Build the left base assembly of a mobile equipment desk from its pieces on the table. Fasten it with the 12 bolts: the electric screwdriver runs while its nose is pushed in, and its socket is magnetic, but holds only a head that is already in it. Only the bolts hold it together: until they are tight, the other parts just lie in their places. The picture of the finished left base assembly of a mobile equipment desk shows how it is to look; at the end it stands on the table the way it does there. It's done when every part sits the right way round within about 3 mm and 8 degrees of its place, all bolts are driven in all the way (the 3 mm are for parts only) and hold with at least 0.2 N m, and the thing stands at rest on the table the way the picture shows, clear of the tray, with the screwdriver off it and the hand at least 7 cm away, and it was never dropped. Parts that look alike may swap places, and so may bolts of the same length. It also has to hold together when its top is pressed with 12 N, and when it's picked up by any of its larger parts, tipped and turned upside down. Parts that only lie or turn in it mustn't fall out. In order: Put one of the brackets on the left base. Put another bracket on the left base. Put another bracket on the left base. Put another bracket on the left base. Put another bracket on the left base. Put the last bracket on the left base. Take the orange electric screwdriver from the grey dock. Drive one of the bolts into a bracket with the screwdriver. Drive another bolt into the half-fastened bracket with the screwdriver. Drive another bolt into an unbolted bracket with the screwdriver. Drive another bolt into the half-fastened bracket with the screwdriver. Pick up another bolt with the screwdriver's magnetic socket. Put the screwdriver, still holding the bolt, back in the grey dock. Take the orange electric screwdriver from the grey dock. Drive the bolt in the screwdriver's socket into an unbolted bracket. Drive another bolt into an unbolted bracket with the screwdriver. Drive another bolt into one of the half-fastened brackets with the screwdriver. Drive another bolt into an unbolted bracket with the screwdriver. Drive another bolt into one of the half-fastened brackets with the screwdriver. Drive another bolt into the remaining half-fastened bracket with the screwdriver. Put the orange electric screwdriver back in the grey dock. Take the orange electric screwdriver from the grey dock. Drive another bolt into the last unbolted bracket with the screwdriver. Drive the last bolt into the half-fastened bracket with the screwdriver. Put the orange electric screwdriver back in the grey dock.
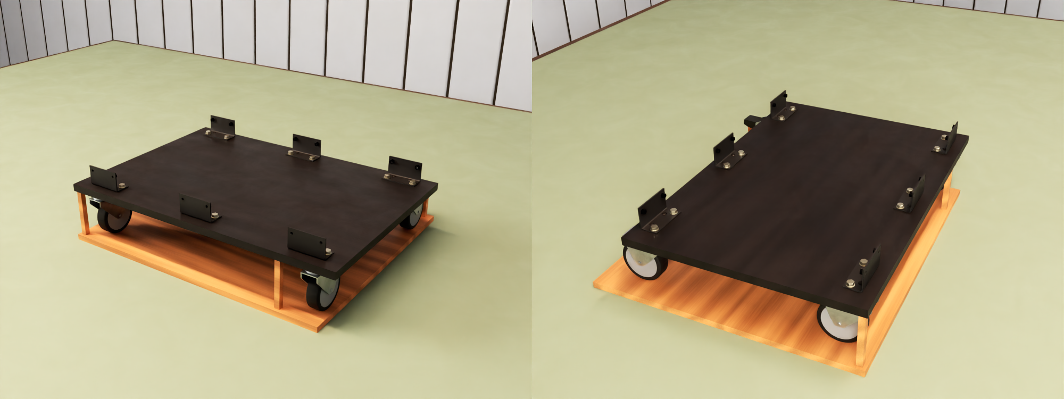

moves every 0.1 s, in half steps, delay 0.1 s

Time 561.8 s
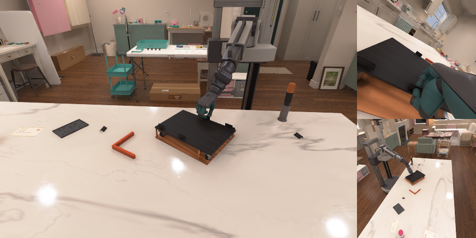C531 R533627458493599488424487436000t517539604i520552603m507534582r491530574l482531567e565573505

R501500496517498486500
R499500496514500489500
R499500496509500494500
R500500498505500497500i500499499
hold
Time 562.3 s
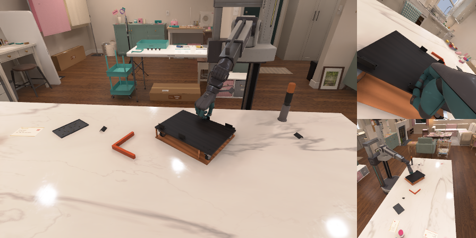C531 R533627457504600502424504435000t517539604i520551602m507535582r491530574l482531567e561569499

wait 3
Ri500501500r500500501
R500502498t500498500i499505501m500501502r500500502l500501502
Rt500495501i498510502m500502504r500501503
Rt500494501i499510503r500501503l500501502
Ri499507502l500500502
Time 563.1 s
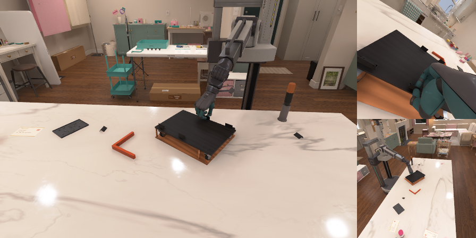C531 R533627457505600503424506435000t517538604i519556603m507535584r491531576l482532568e560569498

Rt500498500l500500502
Rr500500501
hold
R500496498
R500492498
R498486498
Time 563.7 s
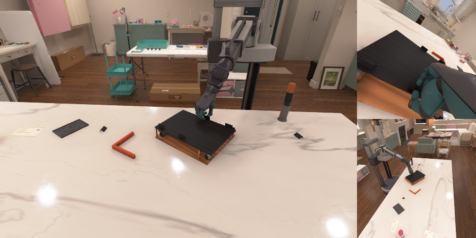C531 R533626457505600503424506435001t517534604i518563605m507537586r491531578l482532571e560568498

R495478497
R486476491505500495500
R475480481513500485500
R464486469519500475500
R456486461524500470500
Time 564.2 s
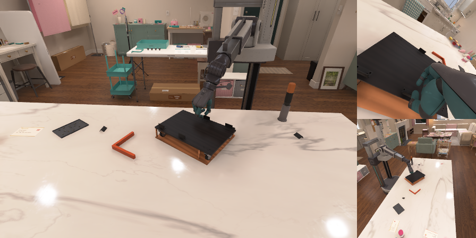C531 R530621455512599509424515436001t517533604i518563605m507537586r491531578l482532571e556563494

R456488461522500472500
R463490465519500477500
R478494474515500484500
R487496487508500492500
R495498497503500497500
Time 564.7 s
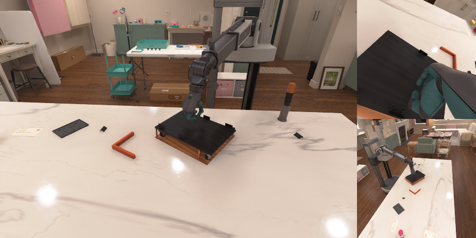C531 R522618447532591526430541441001t517533604i518563605m507537586r491531578l482532571e536558475

hold
hold
hold
hold
hold
hold
hold
hold
hold
hold
hold
hold
R500500498
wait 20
R500500500
hold
R502500500 B500499500
R504500501 B501498500
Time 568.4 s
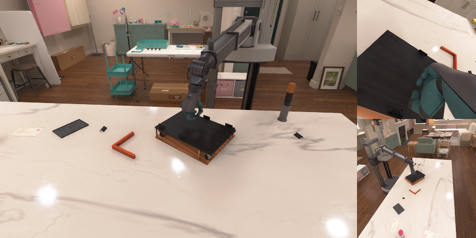C531 R521618447532591527431542442001t517533604i518563605m507537586r491531578l482532571e534557474

R507500503 B501497500
R506500501 B501496500
R509500502 B502496500
R511500504 B503495500
R513502503 B503494500
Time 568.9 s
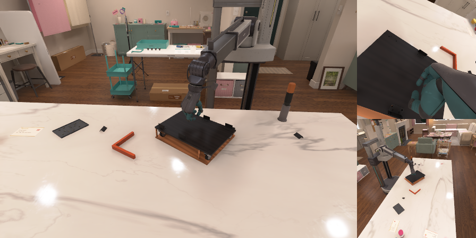C531 R521618447532591527430542442001t517533604i518563605m507537586r491531578l482532571e534557474

R513500503 B502493500
R517500504 B503492500
R519500504 B503491500
R519502504 B503491499
R520500506 B504491499
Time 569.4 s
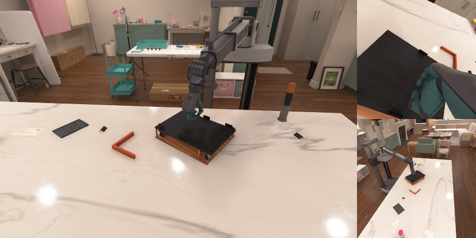C531 R521618447532591527430542442001t517533604i518563605m507537586r491531578l482532571e534558474

R522498505 B504490500
R524500505 B504489500
R522500507 B505488500
R524500507 B505487500
R526500506 B505487500
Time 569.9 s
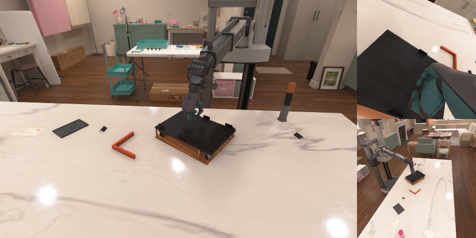C531 R521618447532591527430542442001t517533604i518563605m507537586r491531578l482532571e533557475

R528500508 B505487500
R530500507 B506486500
R531500509 B506486499
R528500508 B506486499
R533500509 B506485500
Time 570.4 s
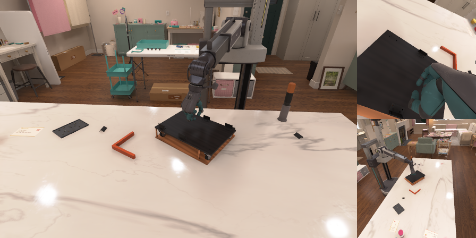C531 R521618447532591527430542442001t517533604i518563605m507537586r491531578l482532571e533557475

R530500507 B506485500
R531500509 B506484500
R533500509 B506484500
R535500508 B506484500
R533500509 B506484499
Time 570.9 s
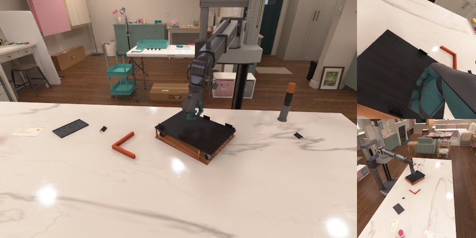C531 R522618447532591526430542442001t517533604i518563605m507537586r491531578l482532571e532557476

R533500509 B506484499
R533500509 B506484500
R533500509 B507483500
R533500509 B507484500
R533502509 B506484500
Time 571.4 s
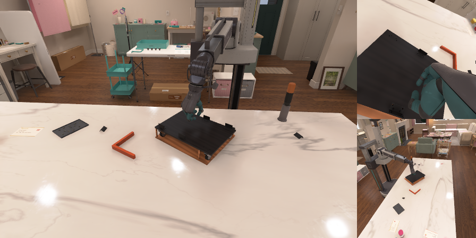C531 R522618448532591526430542442001t517533604i518563605m507537586r491531578l482532571e531557476

R535500510 B506484499
R533500511 B506484499
R530500507 B506485500
R530500507 B506485500
R530500507 B506485500
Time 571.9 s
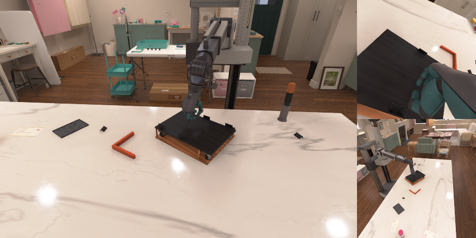C531 R522618448532591526430542442001t517533604i518563605m507537586r491531578l482532571e530557477

R528500508 B506485500
R530500507 B506486500
R528502508 B505487499
R528500508 B505487499
R525500509500500498500 B505487500
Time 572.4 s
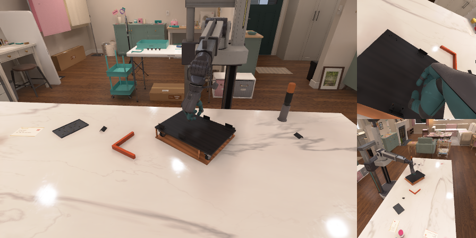C531 R522618448533591526430542442001t517533604i518563605m507537586r491531578l482532571e529557477

R524500507 B505487500
R524500505 B505488500
R522500505 B504489500
R522500505 B504490500
R520500506 B504490500
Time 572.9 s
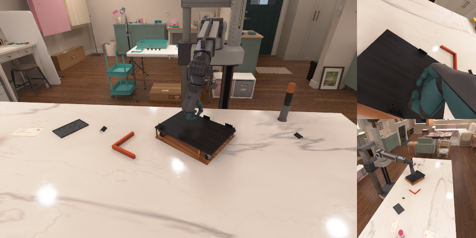C531 R521618448533591526430542442001t517533604i518563605m507537586r491531578l482532571e527557478

R517500504 B503491500
R515500503 B503492500
R515500505 B503493500
R513500503 B503493499
R513500501 B502494499
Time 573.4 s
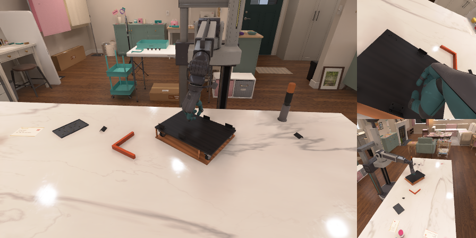C531 R522618448533591526430542442001t517533604i518563605m507537586r491531578l482532571e527557478

R511500502 B502495500
R509500502 B502496500
R506500501 B502496500
R504500501 B501497500
hold
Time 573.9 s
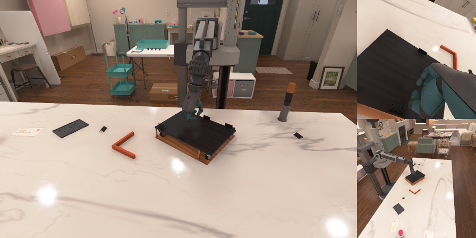C531 R522618448533591526430542442001t517533604i518563605m507537586r491531578l482532571e526557478

B500499500
R502500500
hold
hold
hold
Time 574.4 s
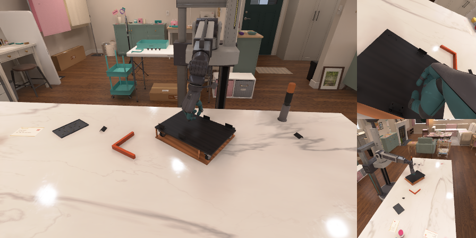C531 R522618448533591526430542442001t517533604i518563605m507537586r491531578l482532571e526557478

hold
R498500498
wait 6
R502498500t500499500i500501500
R508494498
R516490498500494500500t500498500i500502500
R526486498498480502500
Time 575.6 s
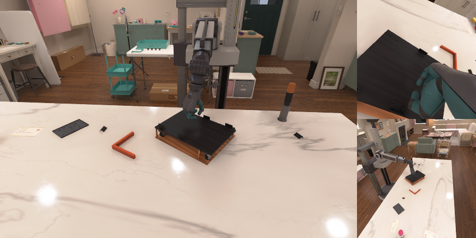C531 R523617448533591526431542442002t518533604i518564605m507537586r491531578l482532571e527556478

R533484499497468505500t500498500
R534484498497462505500t500498500i499501500
R538486495497462505500t500498499i499502500
R544488494497462503500t500498499
R546490496497462503500t500498500i500502500
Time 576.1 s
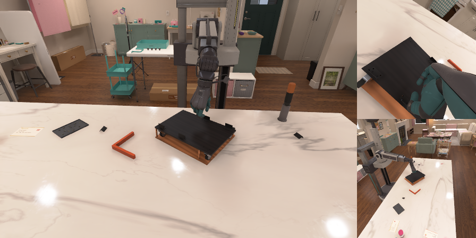C531 R532613448520593532450538422007t518530604i518566605m507537586r491531578l482532571e534553480

R548492495497462503500t500498500i500502500
R550490495497462503500t500497500i500502500
R556490495494464501500
R561490498494464501500t499498500i499502500
R559492499494462501500
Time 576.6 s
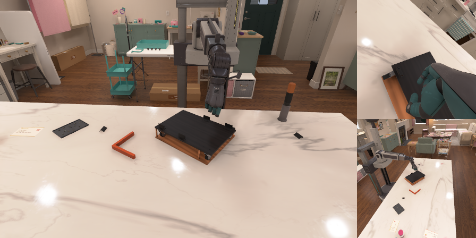C531 R546611447504594533480533408011t518526603i518569605m507537586r491531578l482532571e545551481

R559494497496462501500t500498500i500502500
R563496496496462501500i500502500
R565498496494464499500t500498501i500502500
R563502498494464499500t500498501
R563502496494462499500t499498501i499502500
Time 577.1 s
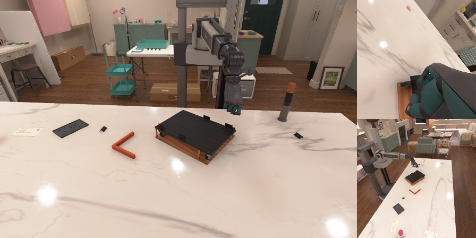C531 R563609446492596527513528405015t517524604i517572605m507537586r491531578l482532571e556550483

R562502494494462499500
R564504494495464497500t500498500i500502500
R567502495495464497500t500498500i500502500
R569502497493462497500
R569502497493462497500t500498501i500502500
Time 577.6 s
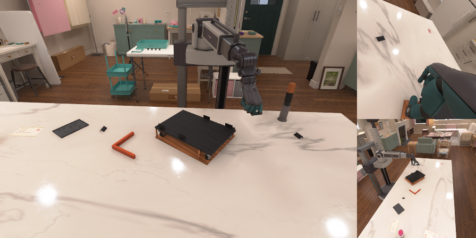C531 R582610444483597517546523414019t517521605i517574605m507537586r491531578l482532571e568551482

R569504495495464497500
R572508494495462497500t500498501i500502500
R570508494495462495500t499498501i499502500
R567506495495464495500
R565506496497464495500
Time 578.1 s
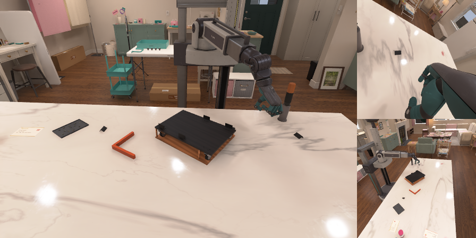C531 R602611443481598506573518435023t516519606i516577605m507537586r491531578l482532571e580553480

R562510494497462495500i500501500
R560512494496462493500
R559514497496462493500
R557518497497464495500
R557520497497462495500
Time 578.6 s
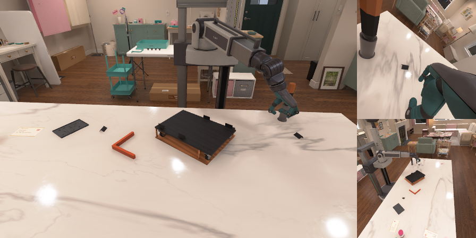C531 R619615442484599495592513464024t516518606i516578605m507537586r491531578l482532571e590556475

R553518498496462493500
R549516499498464492500
R545518500498464492500
R543522498499464494500
R541526499499462494500
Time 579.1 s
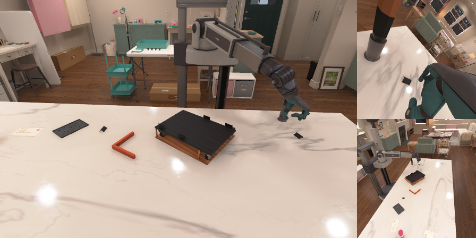C531 R634620442492599488600508498024t516518606i516578605m507537586r491531578l482532571e599562468

R536526498498462492500
R533524499500462492500
R530526497501466494500
R528528498501470496500
R524530499501480496500
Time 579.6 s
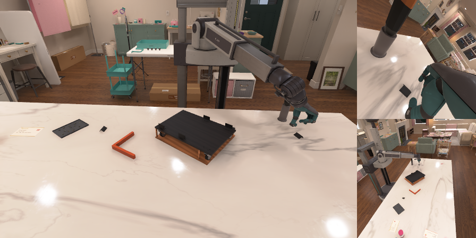C531 R645627441502599486595503532024t516518606i516578605m507537586r491531578l482532571e607570459

R518528500502490498500
R510520500
R504510499
hold
hold
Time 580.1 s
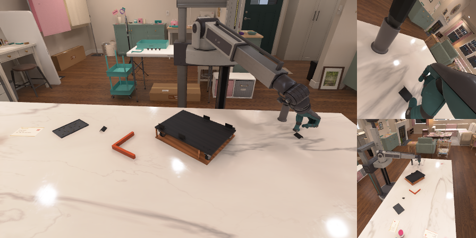C531 R648633442504599487592501539024t516518606i516578605m507537586r491531578l482532571e611576456

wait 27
R498500498
R496512501
R495530505498500500500
R494538508
R495536505498498498500
R497530503
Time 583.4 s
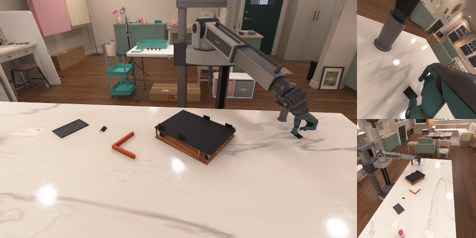C531 R648638443503599486592502539024t516518606i516578605m507537586r491531578l482532571e611580457

R500522500
R504514499
R506506501
R509506502
R513504503
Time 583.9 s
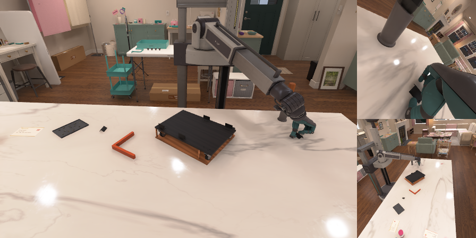C531 R648643443505599486592502540023t516518606i517576604m507537586r491531578l482532571e611585457

R513500503i499504502
R509496502
R506492501i499504502
R506490501
R506490501i500500499
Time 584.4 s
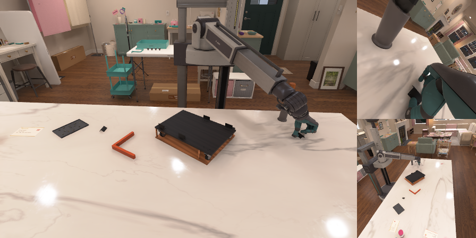C531 R651643444504599486592502540025t516518606i516579606m507537586r491531578l482532571e614584458

R509490502i500499499
R509490502
R508490500i500499500
R506490501
R507492503
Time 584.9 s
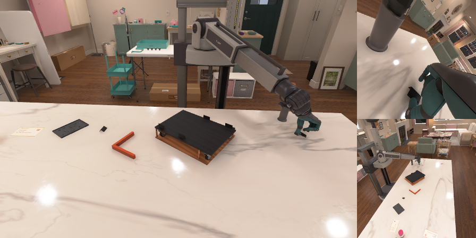C531 R654640444504599486592502540025t516518606i516579605m507537586r491531578l482532571e616582459

R509492502
R509492502
R511494502
R511496502
R509490502
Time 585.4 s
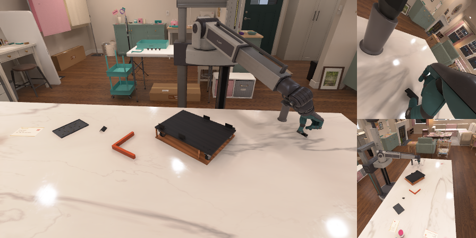C531 R657638445504599486592502540025t516518606i516578605m507537586r491531578l482532571e618580459

R505480503t500499500i500501500
R508474500502502502500t499495502i499504504
R518476498506506501500t500499500i500501501
R528480496508508500500t499496502i499503503
R534482496511510502500t500497503i500502504
